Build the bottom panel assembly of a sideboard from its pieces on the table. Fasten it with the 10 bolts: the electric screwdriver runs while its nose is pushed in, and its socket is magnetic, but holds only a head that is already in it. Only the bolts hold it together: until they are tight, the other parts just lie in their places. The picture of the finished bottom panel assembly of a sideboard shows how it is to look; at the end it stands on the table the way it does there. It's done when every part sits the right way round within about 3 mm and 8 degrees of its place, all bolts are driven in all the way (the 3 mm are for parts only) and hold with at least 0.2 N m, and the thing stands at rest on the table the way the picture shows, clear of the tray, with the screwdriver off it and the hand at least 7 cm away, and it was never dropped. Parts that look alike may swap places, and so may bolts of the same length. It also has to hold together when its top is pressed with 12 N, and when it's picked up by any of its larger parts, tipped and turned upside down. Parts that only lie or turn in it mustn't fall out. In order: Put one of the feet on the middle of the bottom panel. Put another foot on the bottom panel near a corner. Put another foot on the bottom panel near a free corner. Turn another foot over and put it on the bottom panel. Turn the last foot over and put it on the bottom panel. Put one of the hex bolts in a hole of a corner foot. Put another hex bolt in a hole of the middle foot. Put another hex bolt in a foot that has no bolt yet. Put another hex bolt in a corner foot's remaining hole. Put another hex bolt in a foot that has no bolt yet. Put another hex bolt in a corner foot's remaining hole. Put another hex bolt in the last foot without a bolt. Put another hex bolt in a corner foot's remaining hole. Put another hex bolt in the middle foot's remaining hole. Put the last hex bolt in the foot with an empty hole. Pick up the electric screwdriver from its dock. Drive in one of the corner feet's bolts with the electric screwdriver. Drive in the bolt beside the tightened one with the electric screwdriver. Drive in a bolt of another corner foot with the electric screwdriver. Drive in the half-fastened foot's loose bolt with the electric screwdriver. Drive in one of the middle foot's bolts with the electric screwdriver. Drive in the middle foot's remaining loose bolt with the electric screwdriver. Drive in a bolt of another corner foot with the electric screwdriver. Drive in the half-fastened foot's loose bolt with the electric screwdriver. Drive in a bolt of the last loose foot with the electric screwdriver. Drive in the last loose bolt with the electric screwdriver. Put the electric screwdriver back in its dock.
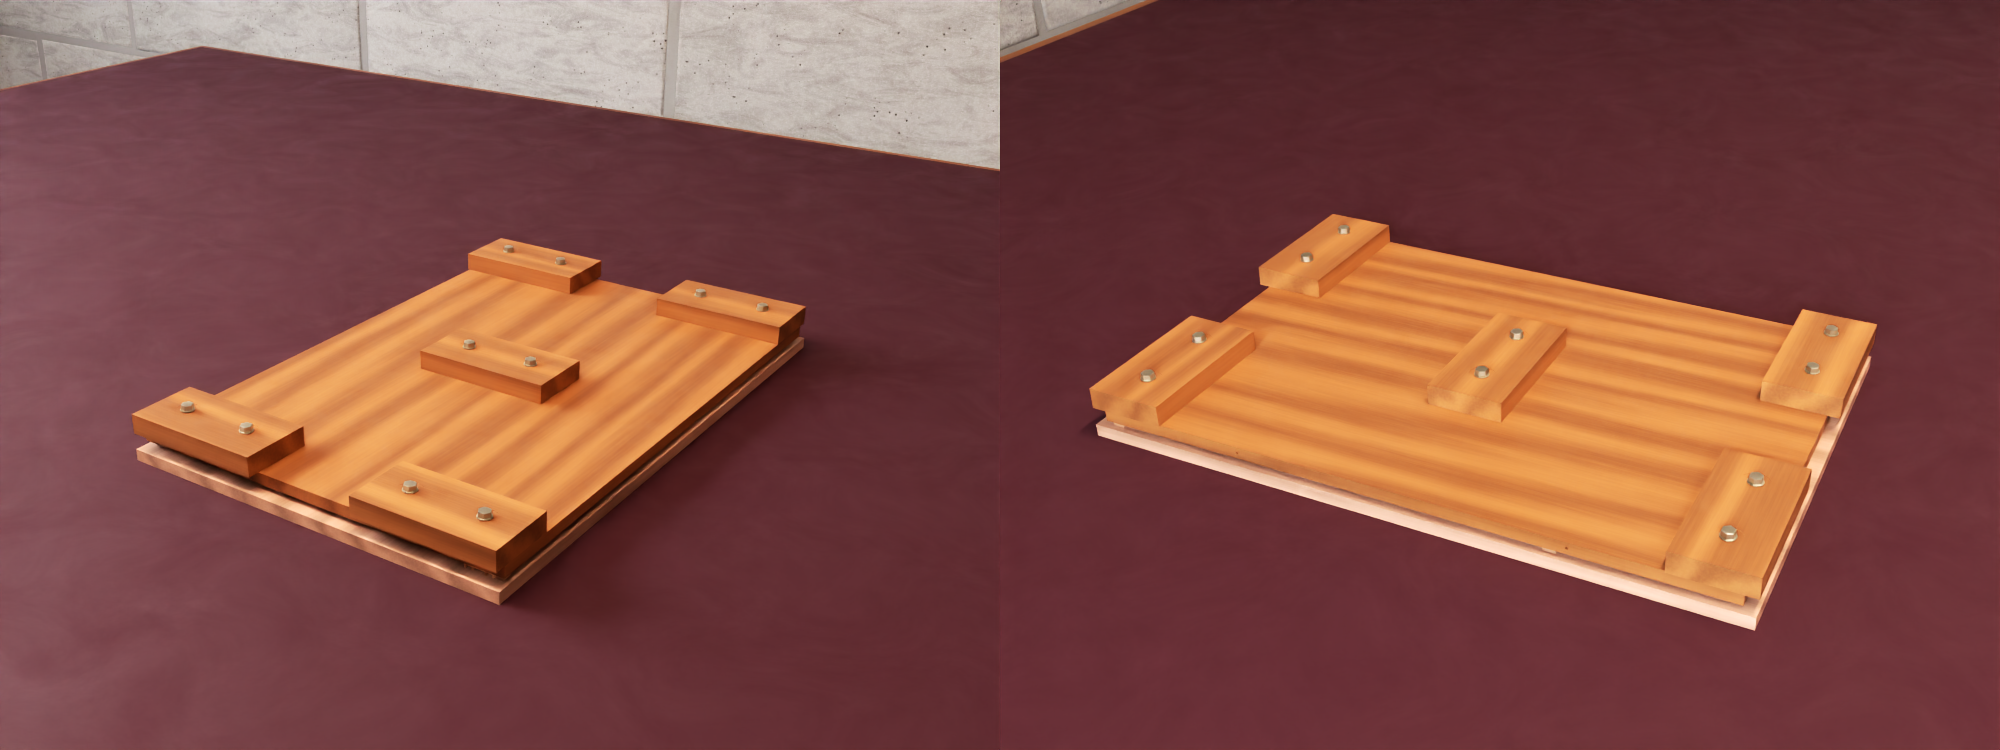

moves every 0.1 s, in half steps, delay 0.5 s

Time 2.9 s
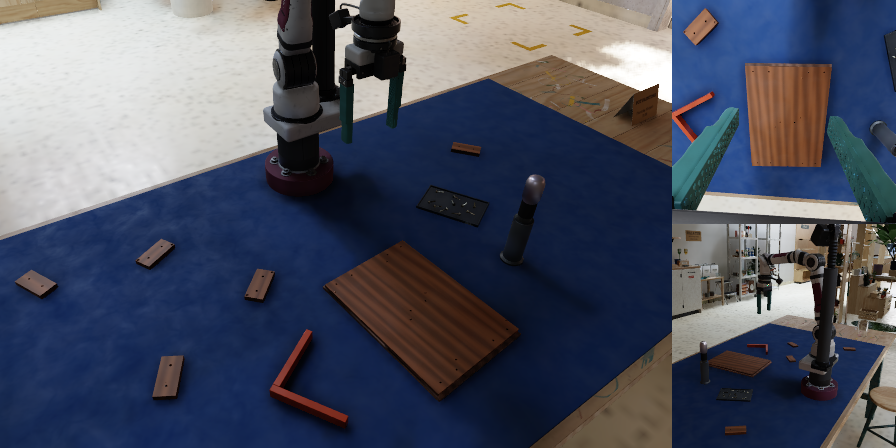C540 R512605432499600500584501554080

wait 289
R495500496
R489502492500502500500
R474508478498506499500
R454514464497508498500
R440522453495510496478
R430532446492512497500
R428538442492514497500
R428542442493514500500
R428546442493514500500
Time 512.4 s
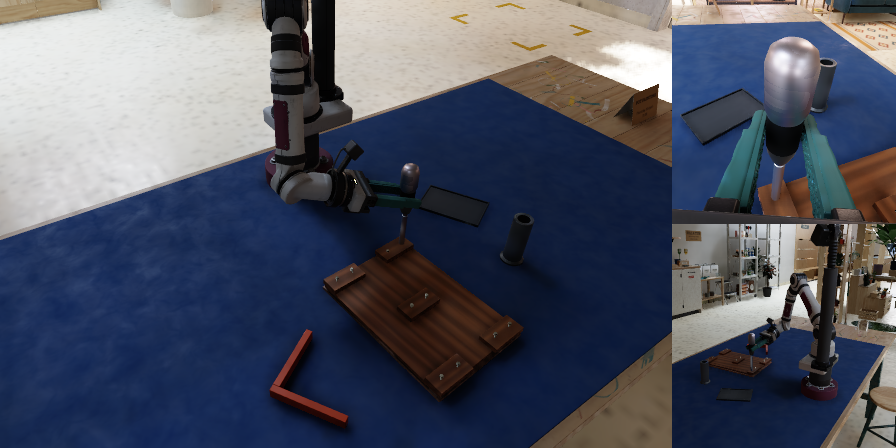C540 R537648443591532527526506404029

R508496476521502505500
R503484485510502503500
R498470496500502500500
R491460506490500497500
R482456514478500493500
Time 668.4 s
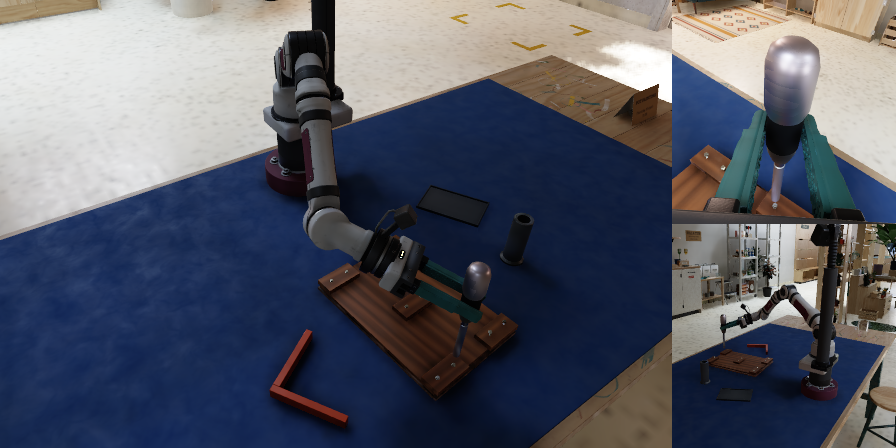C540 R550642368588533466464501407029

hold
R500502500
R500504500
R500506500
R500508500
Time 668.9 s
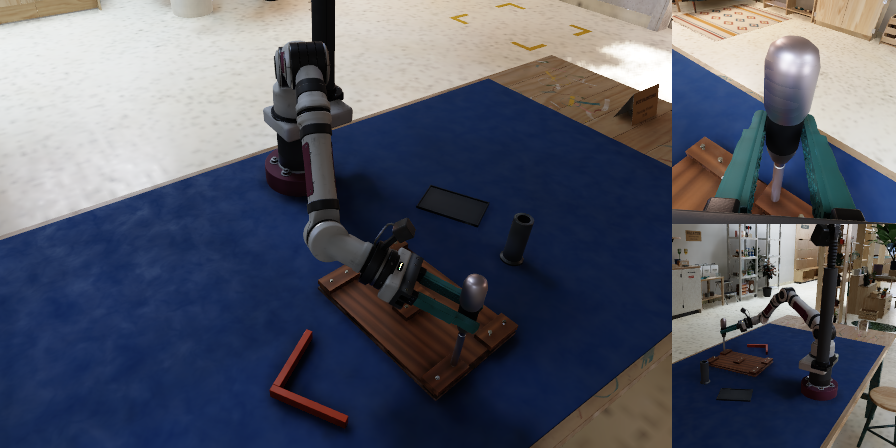C540 R550647368588533466464501407029

R500508500
R500508500
R500510500
hold
hold
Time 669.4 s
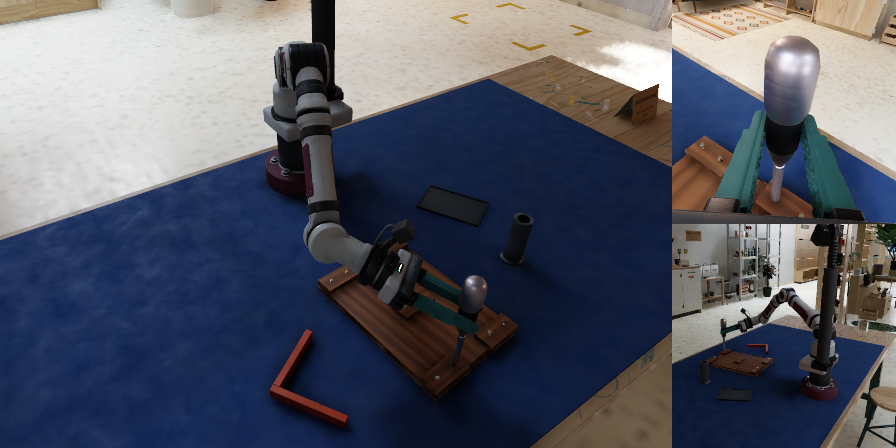C540 R550647368588533466464501407029

hold
hold
hold
hold
hold
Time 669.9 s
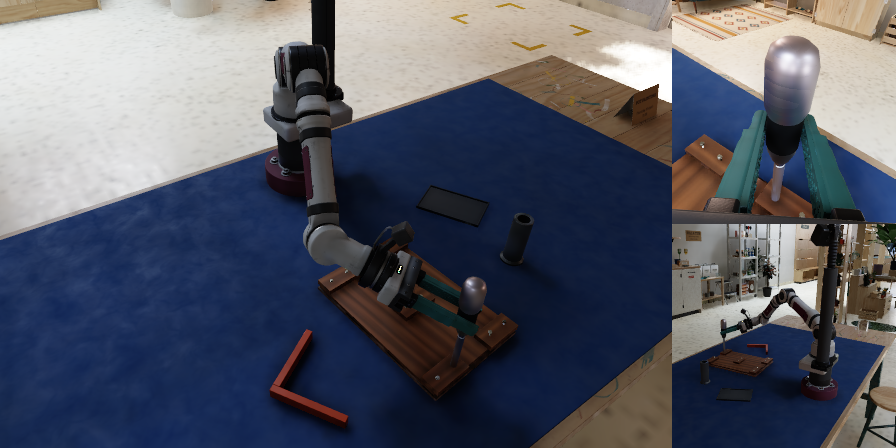C540 R550648368589532467465501406029

hold
hold
hold
hold
hold
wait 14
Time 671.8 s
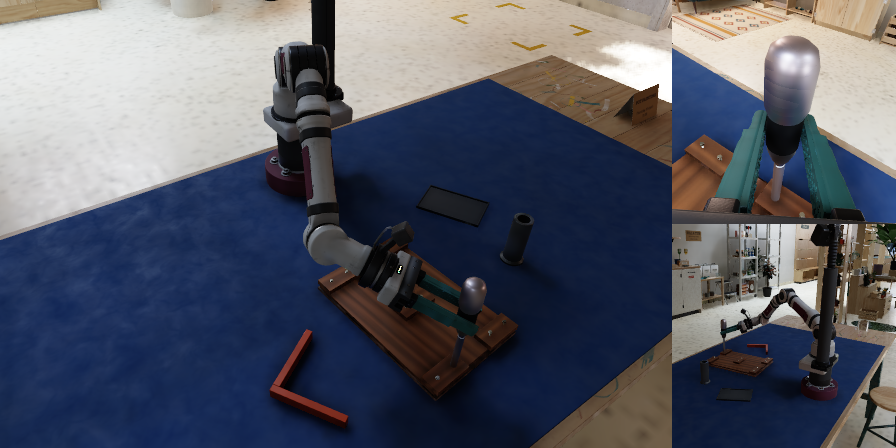C540 R550648368588532466464501407029

hold
hold
hold
hold
hold
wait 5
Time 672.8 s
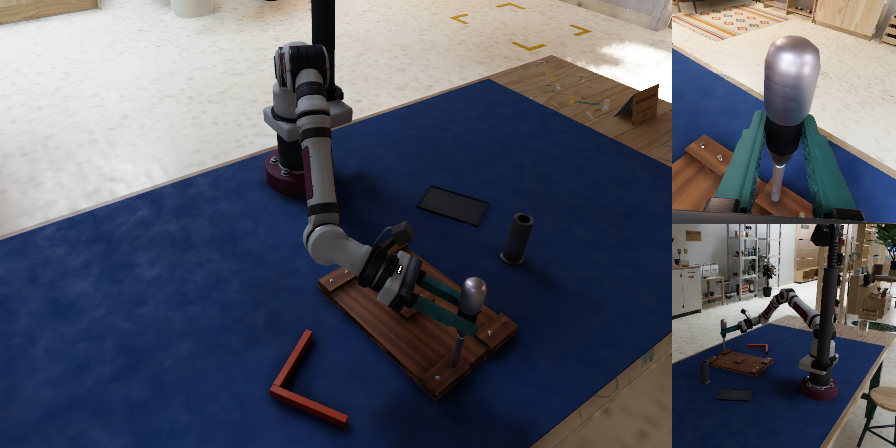C540 R550648368588532466464501407029

hold
hold
hold
hold
hold
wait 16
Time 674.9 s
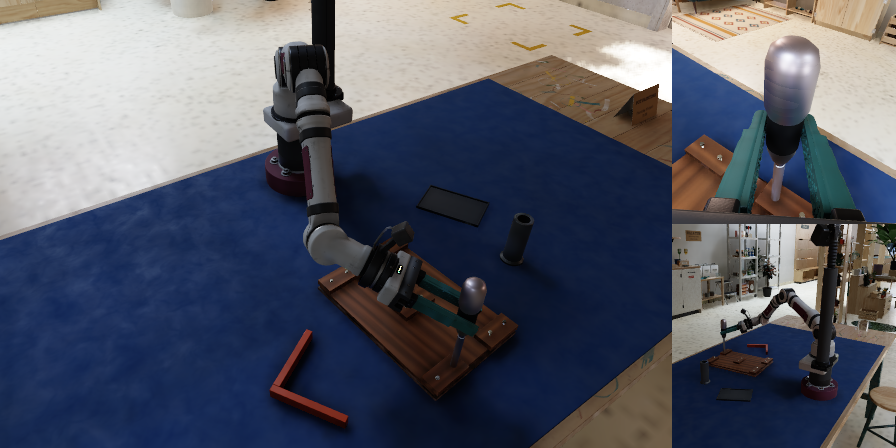C540 R550648368588532466464501407029

hold
hold
hold
hold
hold
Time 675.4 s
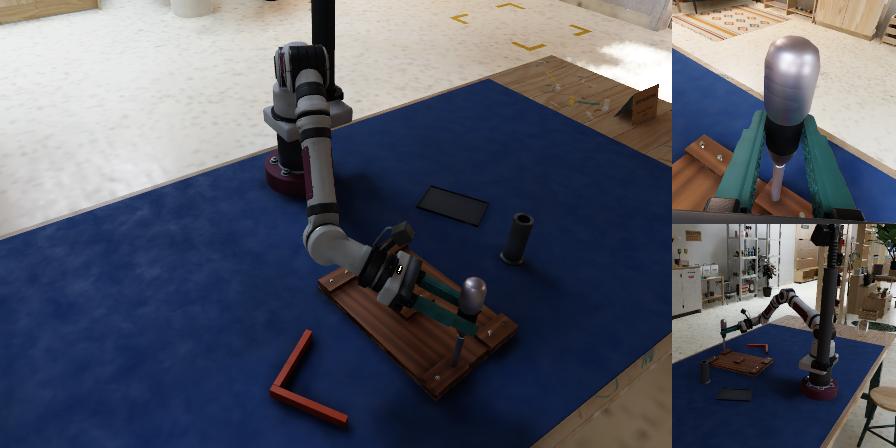C540 R550648368588532466464501407029

R500506503
R502506507496500502500
R505504514489500505500
R511500523481500509500
R515500531473498513500
R516504536469498515500
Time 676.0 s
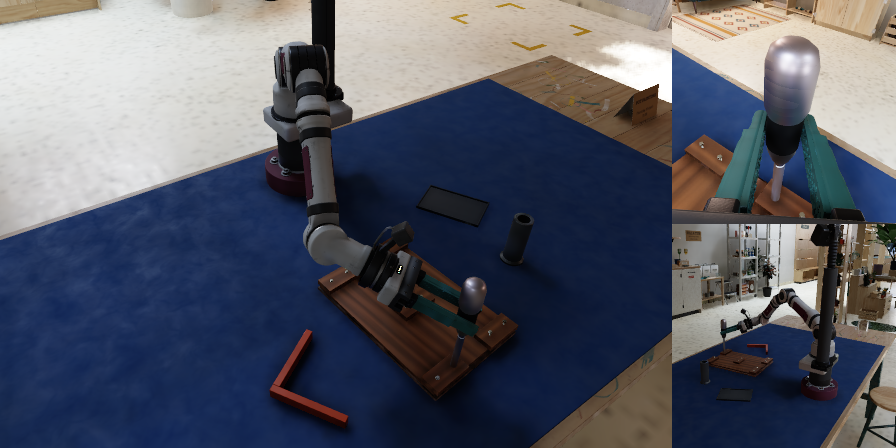C540 R550648368588532466464501407029

R514508538469498512500
R513510537471498513500
R514508532475496511500
R509498524484496508500
R503484512492498504500
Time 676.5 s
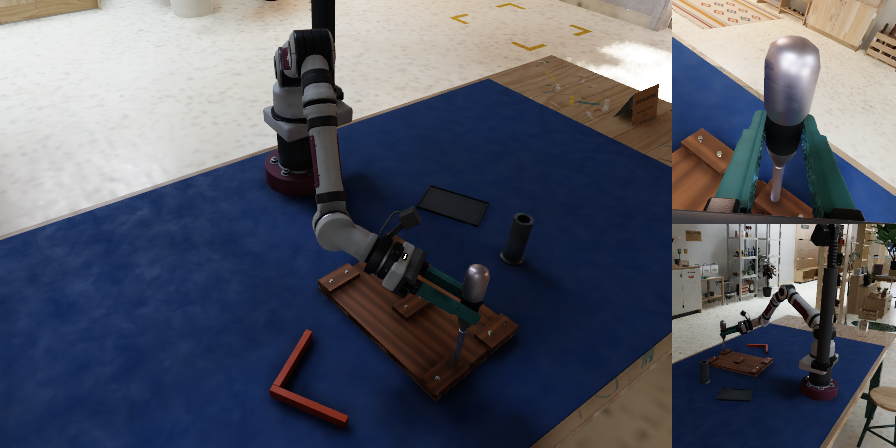C540 R552648373586532460464482408029

R497468498500500500500
R490458483510500497500
R480452466522500491500
R473454455527500487500
R467464451529500487500
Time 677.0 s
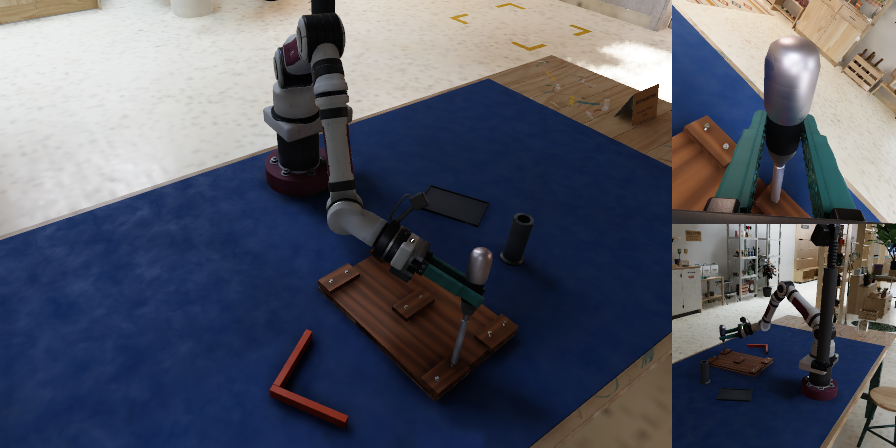C540 R555649381584530454468459415029

R465480450532500486500
R465498450532502486500
R467510454528502488500
R478514466520502493500
R487512481512502494500
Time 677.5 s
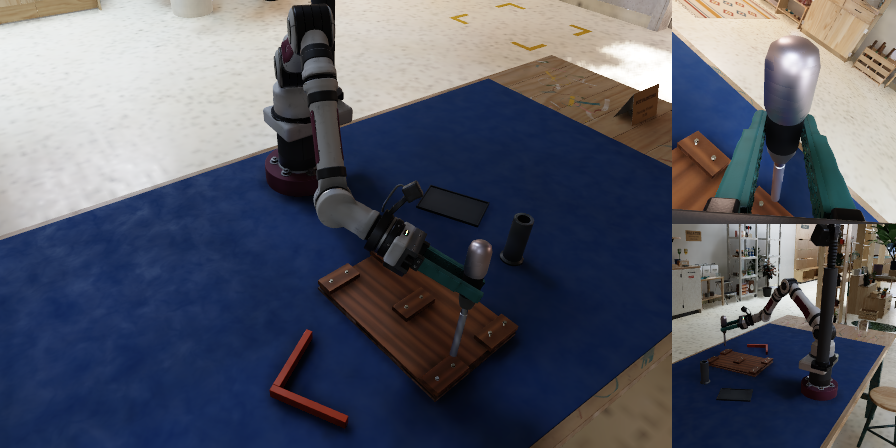C540 R550638374586532459466474410029

R494506491
hold
hold
hold
hold
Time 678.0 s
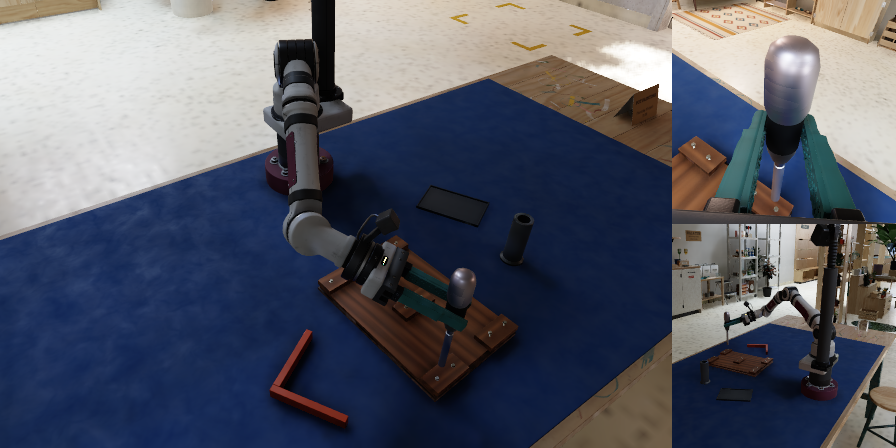C540 R543639363588533467465500406029

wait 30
R500506500502500501500
R498518499500500503500
R498528499
R498530499
R501522498
R500514500
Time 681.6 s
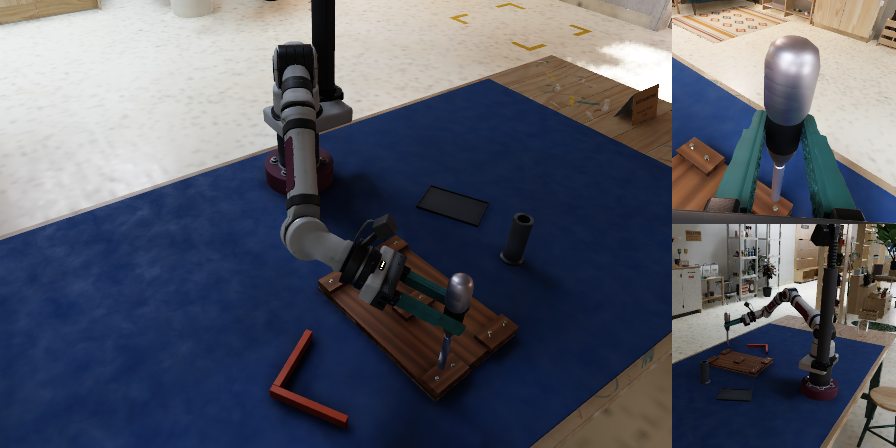C540 R542640362588532466464501407029

R500506500
R500504500
R500502500
R500504500
R500504500
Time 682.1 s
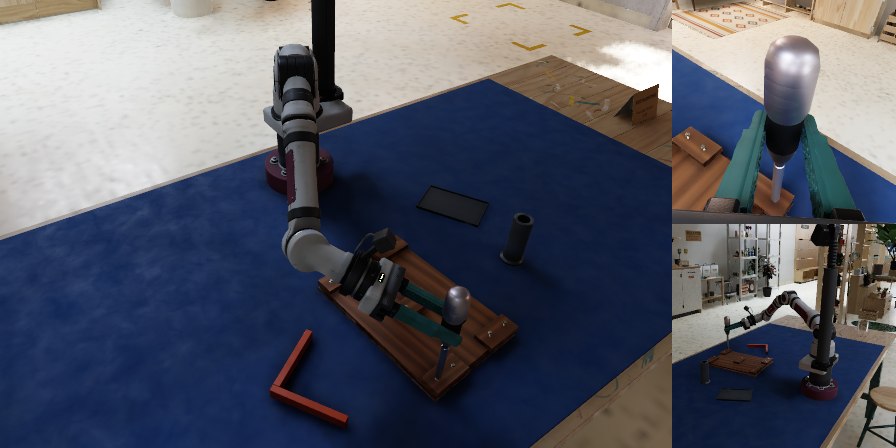C540 R542646362588533467464501407029

R500506500
R500508500
R500508500
R500508500
R500508500
